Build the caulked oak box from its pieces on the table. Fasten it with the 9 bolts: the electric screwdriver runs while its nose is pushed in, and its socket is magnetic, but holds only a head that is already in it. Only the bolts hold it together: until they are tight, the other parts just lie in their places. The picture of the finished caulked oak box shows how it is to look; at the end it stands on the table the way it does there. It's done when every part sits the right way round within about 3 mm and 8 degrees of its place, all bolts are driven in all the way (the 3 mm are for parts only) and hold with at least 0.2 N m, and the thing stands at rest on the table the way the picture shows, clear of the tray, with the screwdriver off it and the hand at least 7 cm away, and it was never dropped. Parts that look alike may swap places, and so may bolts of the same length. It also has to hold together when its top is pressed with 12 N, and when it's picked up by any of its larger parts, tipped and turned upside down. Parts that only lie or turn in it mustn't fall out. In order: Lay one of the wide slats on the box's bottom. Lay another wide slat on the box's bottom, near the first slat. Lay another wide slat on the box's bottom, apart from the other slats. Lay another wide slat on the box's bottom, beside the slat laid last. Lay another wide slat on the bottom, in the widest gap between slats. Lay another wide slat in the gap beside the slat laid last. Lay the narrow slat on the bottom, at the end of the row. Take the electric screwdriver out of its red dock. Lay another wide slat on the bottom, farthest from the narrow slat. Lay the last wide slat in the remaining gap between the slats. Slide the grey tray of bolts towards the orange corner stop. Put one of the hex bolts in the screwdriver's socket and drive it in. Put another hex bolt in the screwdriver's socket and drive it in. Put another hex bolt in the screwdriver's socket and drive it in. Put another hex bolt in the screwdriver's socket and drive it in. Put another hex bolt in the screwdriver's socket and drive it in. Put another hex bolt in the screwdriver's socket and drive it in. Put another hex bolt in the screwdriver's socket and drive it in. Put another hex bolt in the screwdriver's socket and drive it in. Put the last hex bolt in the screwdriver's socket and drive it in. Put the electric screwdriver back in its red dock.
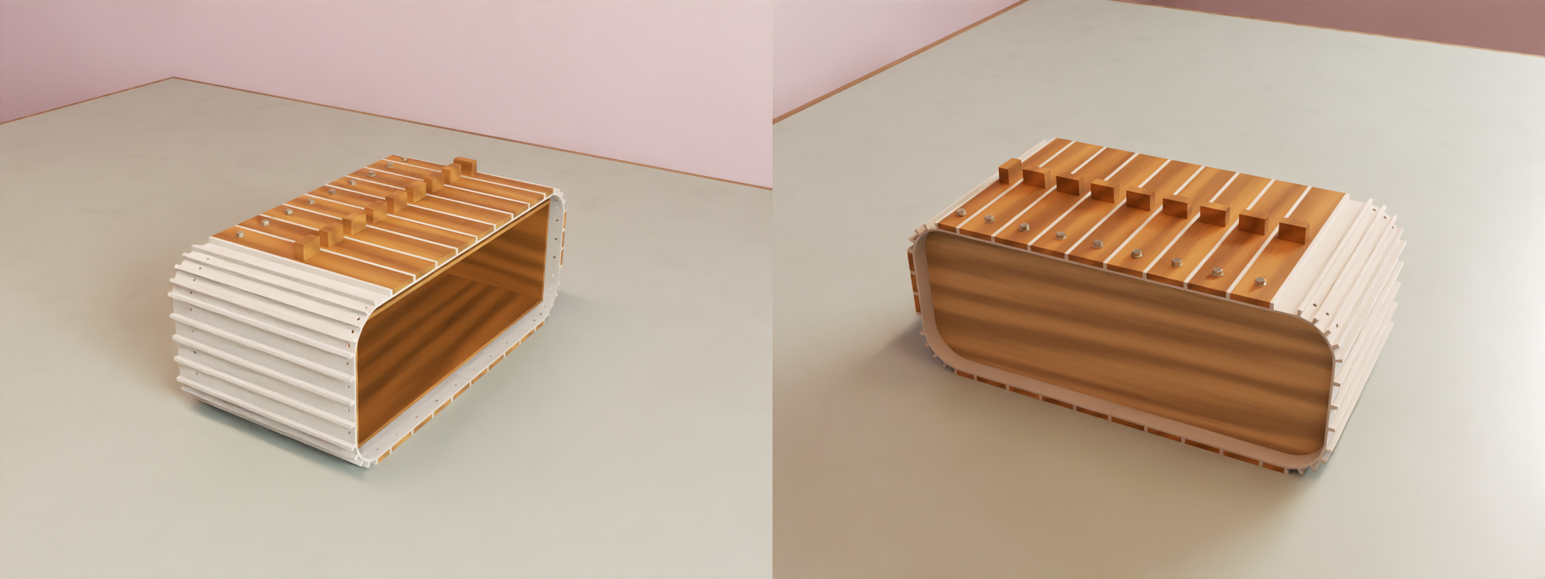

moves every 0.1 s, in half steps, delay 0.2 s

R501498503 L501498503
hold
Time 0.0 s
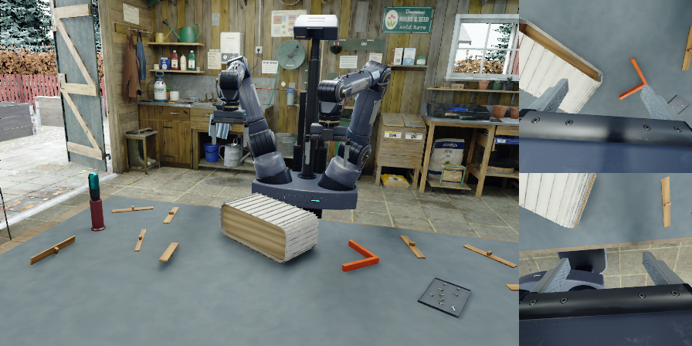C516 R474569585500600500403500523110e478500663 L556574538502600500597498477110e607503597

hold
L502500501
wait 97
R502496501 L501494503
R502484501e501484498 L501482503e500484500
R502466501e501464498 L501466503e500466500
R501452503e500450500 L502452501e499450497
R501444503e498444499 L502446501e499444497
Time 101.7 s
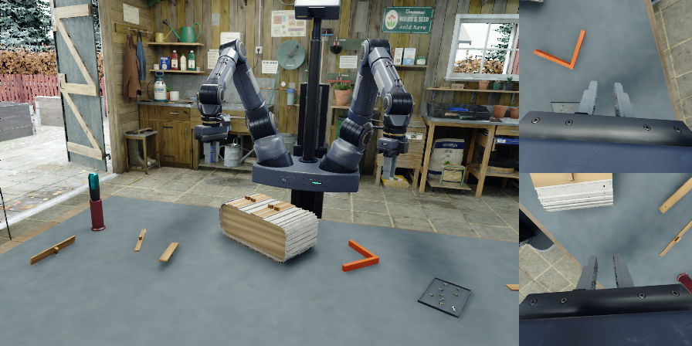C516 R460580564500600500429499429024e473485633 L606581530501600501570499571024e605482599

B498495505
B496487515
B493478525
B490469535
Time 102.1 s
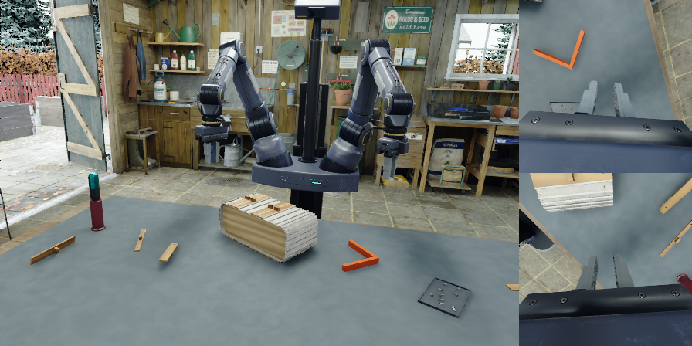C516 R460580563499600500430499428024e473485633 L607581531500600502569499572024e604482599

B488461544
B487453552
B485447560
B484441566
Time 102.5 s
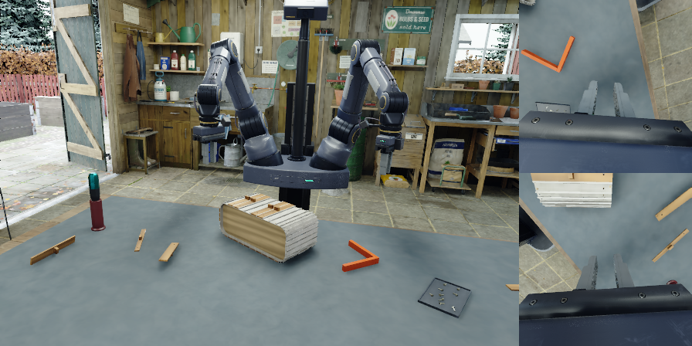C516 R458580560499600500439499421024e464485631 L607581545500600501561499579024e599482611

R499498502 B483436572
B482434574
B482433575
B482432576
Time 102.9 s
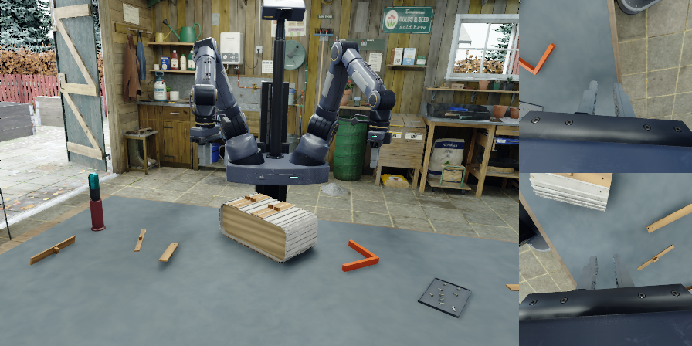C516 R455580554499600500456499410024e448485624 L605581569500600501544499590024e584482631

B483435573
B483438569
B484441566
B485447560
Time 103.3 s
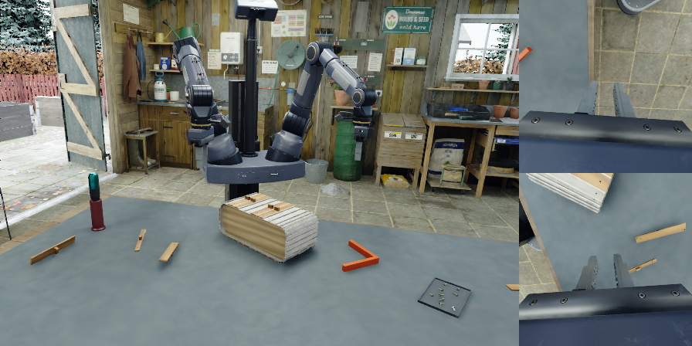C516 R454580546500600500477500403024e432485613 L596581594500600501523499597024e563482649

B487454552
B489461544
B491469535
B493478525
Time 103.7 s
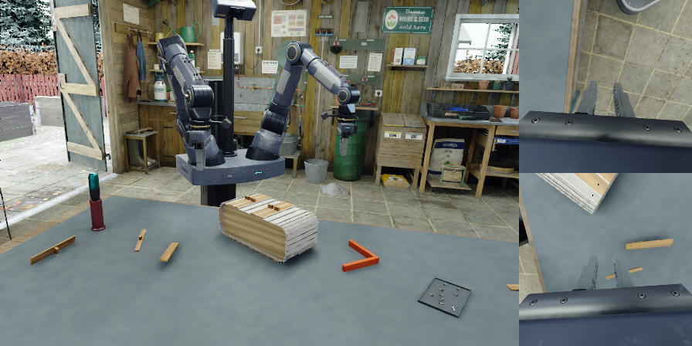C516 R455580539500600500496500400024e419486599 L585581613500600501504499600024e539482663

B495487514
hold
hold
hold
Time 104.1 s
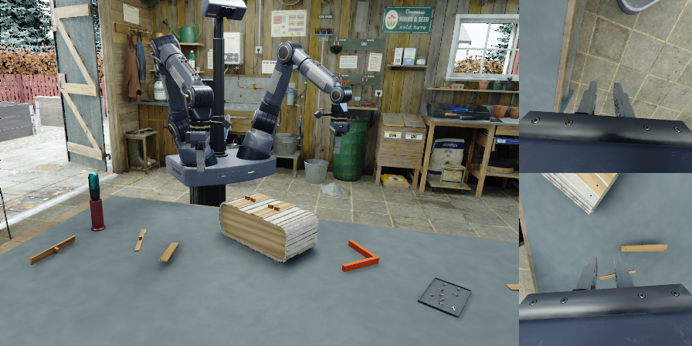C516 R455580538500600500500500400024e416485596 L581581618500600501499499600024e533482665

hold
hold
hold
hold
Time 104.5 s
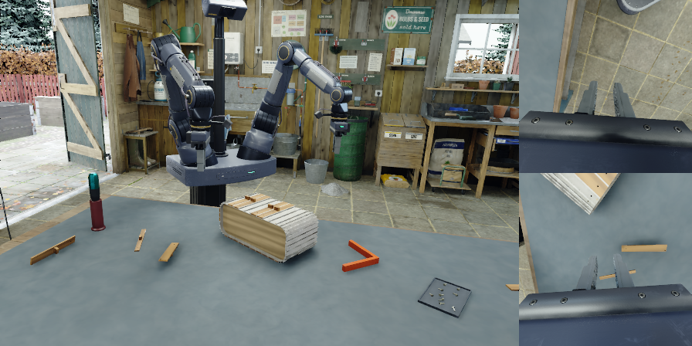C516 R455580538500600500500500400024e416485596 L582581618499600501499499600024e533482665

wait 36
R497492501
R496480498
R489486486
R477512465
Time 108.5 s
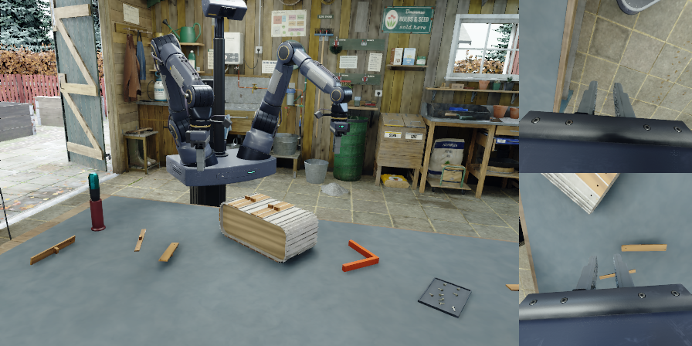C516 R455579538500600500500500400024e416485596 L582581618499600501499499600024e533482665

R466544449500500500510
R464566444
R462578445
R463582447
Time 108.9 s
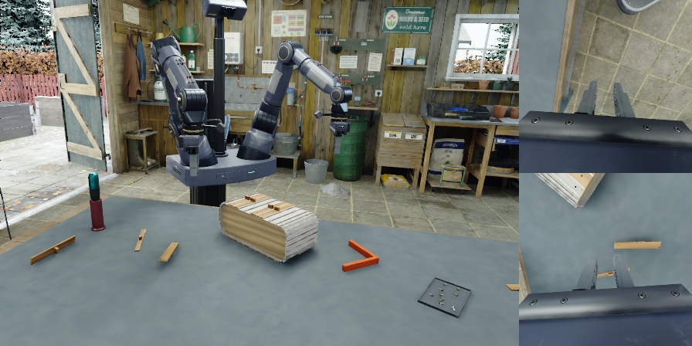C516 R449586528500600500500500400024e417489589 L582581618499600501499499600024e533482665

R465584448
R466586449
R466588449
R471586449
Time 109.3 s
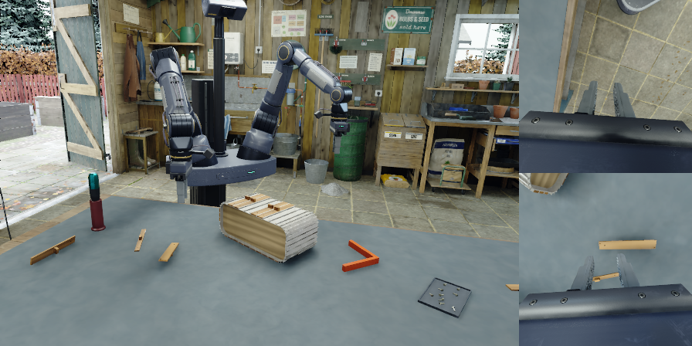C516 R442603517500600500500500400034e419497579 L582581618499600501499499600024e533482665

R475582453
R479574464
R486558478
R493538490
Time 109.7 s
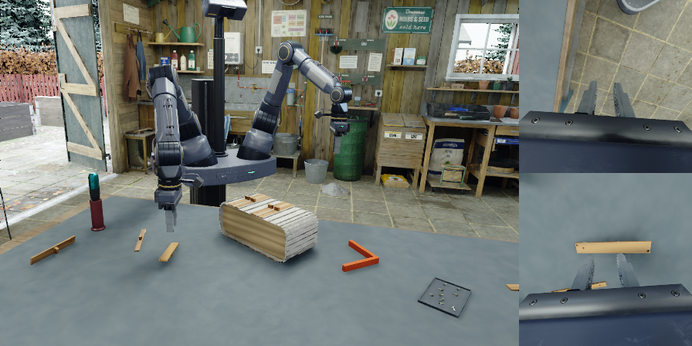C516 R436621506500600500500500400034e420511566 L582581618499600501499499600024e533482665

R499518497
R500506500
hold
hold
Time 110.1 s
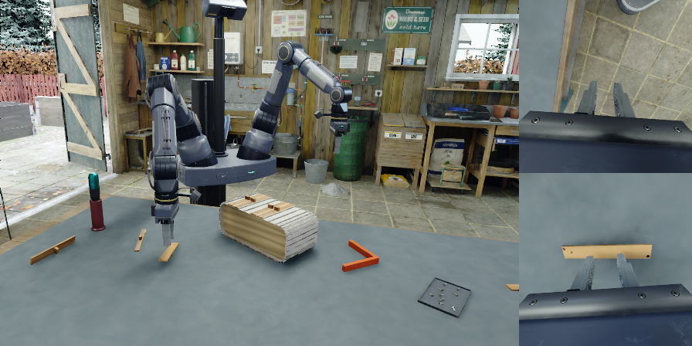C516 R435629504500600500500500400034e420518562 L582581618499600501499499600024e533482665

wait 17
R495500502
R477506502500502500500
R463512505
R465520504
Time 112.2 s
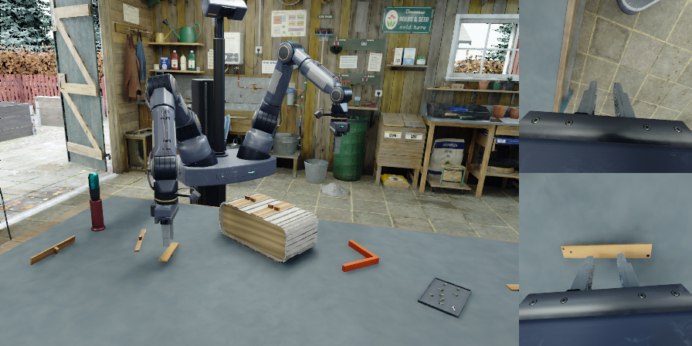C516 R434629504500600499500499400034e420518562 L582581618499600501499499600024e533482665

R478526501
R493530501
R501532503
R505526504
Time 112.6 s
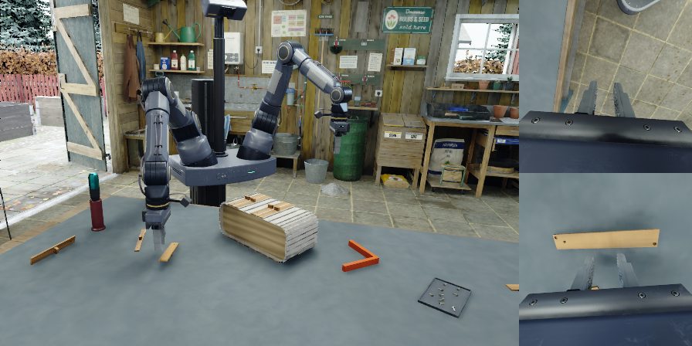C516 R427634504500600500499499400034e416521560 L582581618499600501499499600024e533482665

R505518504
R507506503
R511498501
R508492502
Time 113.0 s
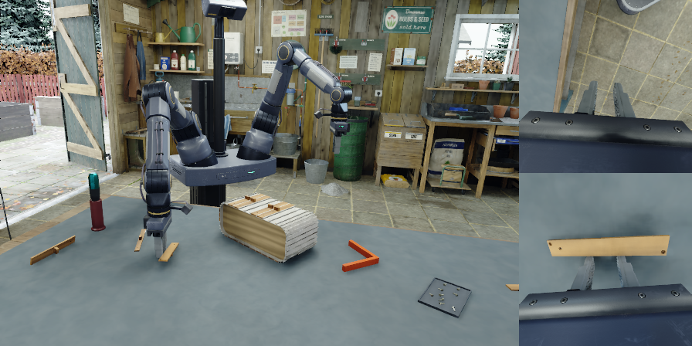C516 R428640504500600500499500400034e417524559 L582581618499600501499499600024e533482665

R508488502
R508484502
R509484500
R511488501
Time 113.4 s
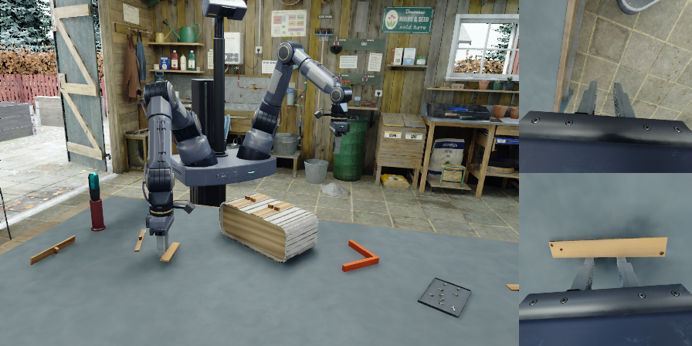C516 R430638504500600499499499400034e418524559 L582581618499600501499499600024e533482665

R515490500
R521494503
R523496502
R525498503
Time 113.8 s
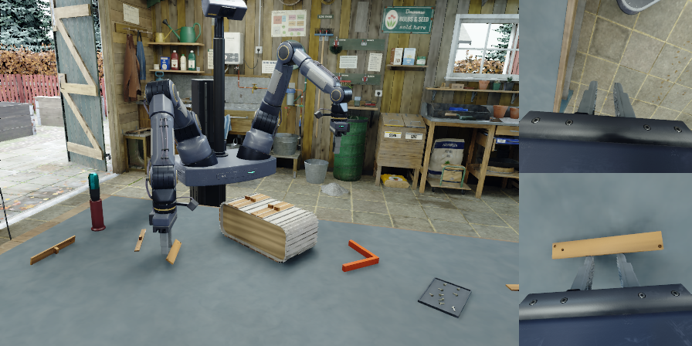C516 R433636504500600499499499400034e419523559 L582581618499600501499499600024e533482665

R525498503
R525500503
R525496503
R522488504
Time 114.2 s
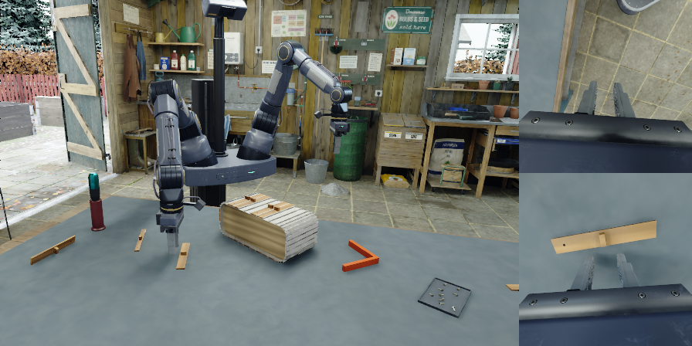C516 R439636504500600499499499400034e422523559 L582581618499600501499499600024e533482665

R521480503
R522478501
R520480500
R511484501
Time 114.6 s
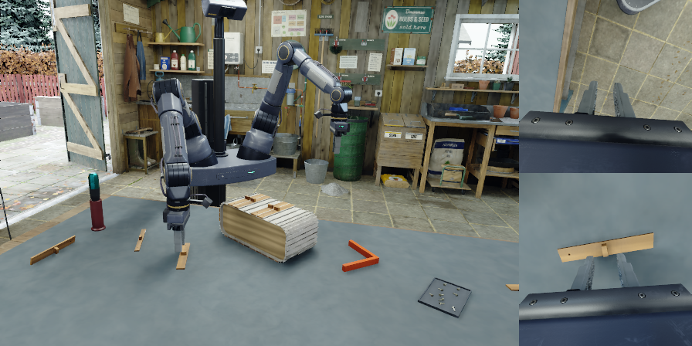C516 R443633505500600499499499400034e425522560 L582581618499600501499499600024e533482665

hold
R499494502
hold
hold
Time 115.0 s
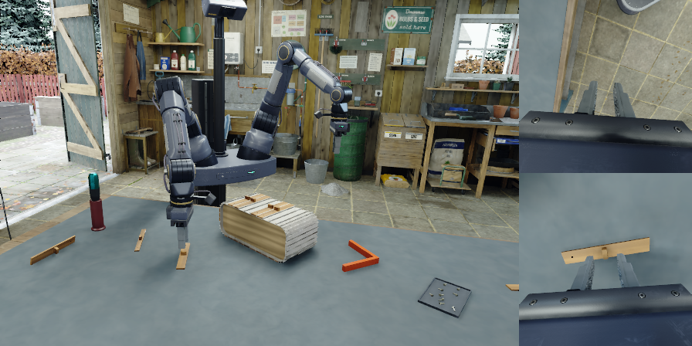C516 R446631504500600499499499400034e426520561 L582581618499600501499499600024e533482665

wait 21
R499506502500496500500
R499518502500492500500
R501526503500490500500
R501526503498490499500
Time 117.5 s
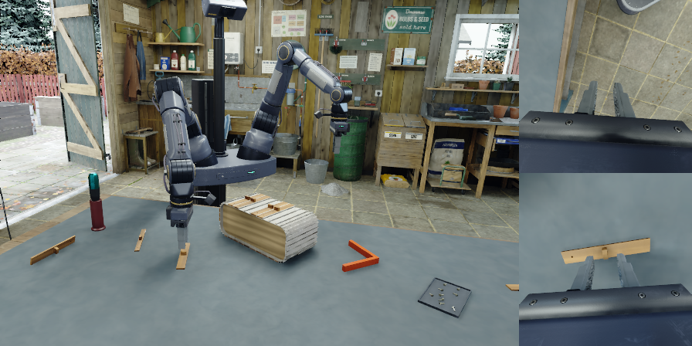C516 R445632504500600500501500400034e426520560 L582581618499600501499499600024e533482665

R501524503498492499500
R501520503
R500514500
R499508502
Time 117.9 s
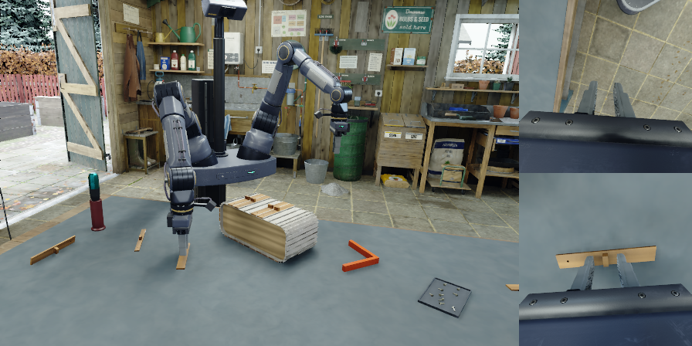C516 R446638505500600499508499400034e426524559 L582581618499600501499499600024e533482665

R499502502
hold
R499498502500500500466
hold
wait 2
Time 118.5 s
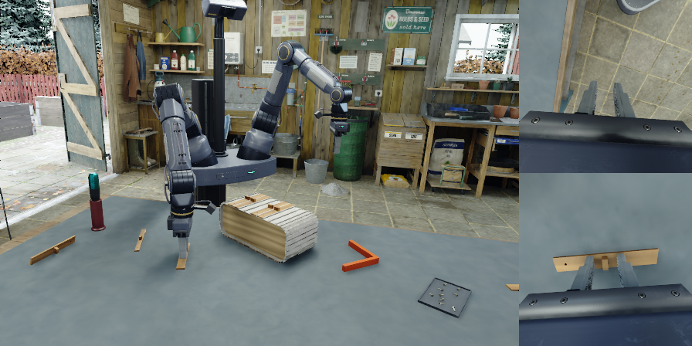C516 R446639504500600499508499400034e426526558 L582581618499600501499499600024e533482665

hold
hold
hold
hold
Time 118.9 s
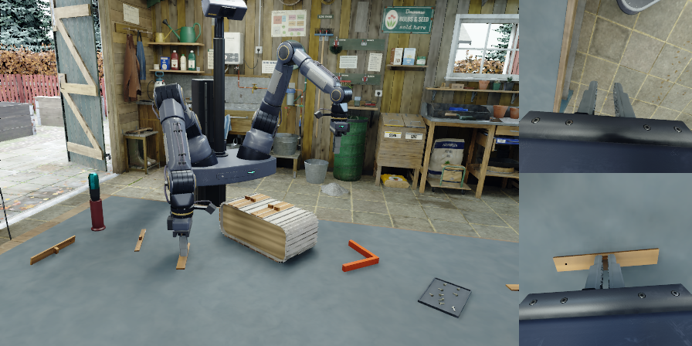C516 R446639505500600499508499400007e426526558 L582581618499600501499499600024e533482665

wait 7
R499488502
R502476501500498500500
R505452503499486502500
R510430507498468504500
R515414509500454504500
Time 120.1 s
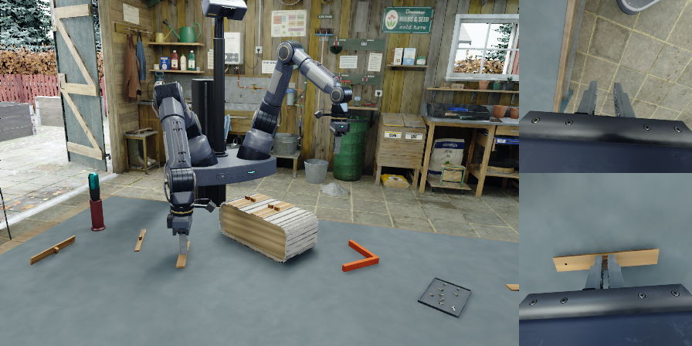C516 R446637504500600499508499400007e426524558 L582581618499600501499499600024e533482665

R521412512500444504500
R529418514498438504500
R537426520498436504500
R546434524498434504500
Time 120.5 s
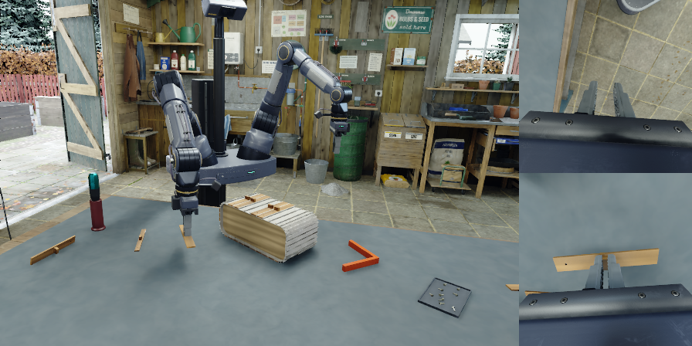C516 R449621506498600498539499408007e425514564 L582581618499600501499499600024e533482665

R551444528496434503500
R558452531496432503500
R560462532494432504500
R564472534495432502500
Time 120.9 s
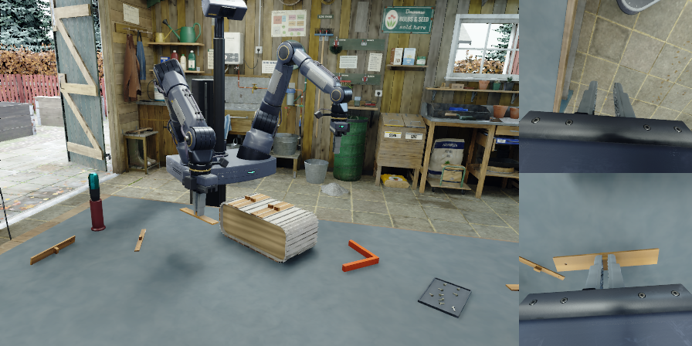C516 R459607511497600494578499437007e424506570 L582581618499600501499499600024e533482665

R565478537496432500500
R566484538496432500500
R573488536494432499500
R578494541494432499500
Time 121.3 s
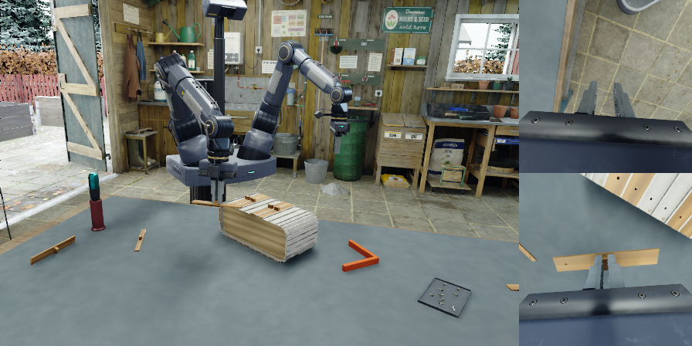C516 R472600518499599490599499483007e426502573 L582581618499600501499499600024e533482665

R579500543496434498500
R583504545496436498500
R584506543495438496500
R574508541495448496500e532512493
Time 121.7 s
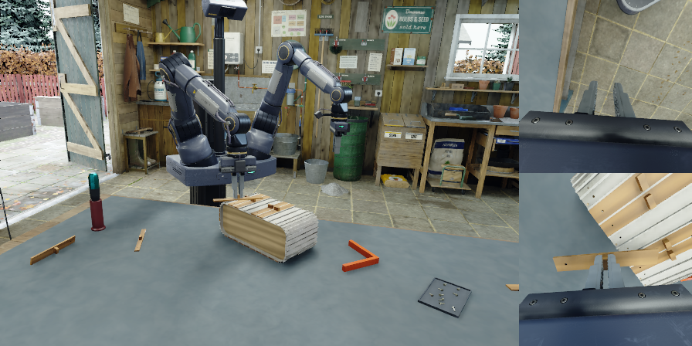C516 R488599527506599487594499533007e429502573 L582581618499600501499499600024e533482665

R566510538497458496500
R545512527498474499500
R526514516500488500500
R510508507
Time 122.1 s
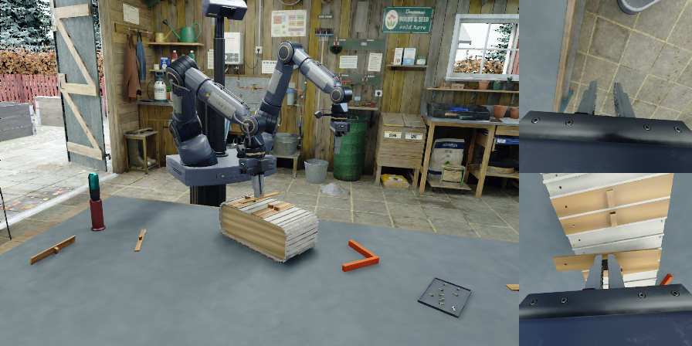C516 R505601536513598488574499567007e436505572 L582581618499600501499499600024e533482665

hold
hold
hold
hold
